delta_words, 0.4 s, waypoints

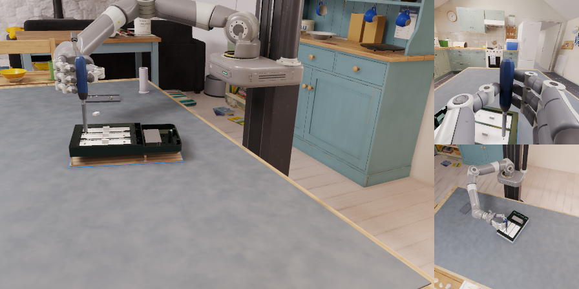R -368 266 1112, 41 3 -91, -91 0 -41, 21, tips 0 -24 175, 30 20 178, 0 20 178, -30 20 178. Base. Camera 490, 2 37 93, 100 -5 0

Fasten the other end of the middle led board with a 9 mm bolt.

R left 1 down 5 away 1 ccw 1 close 15t500518493i500490496m500489497r500490497 B500500500
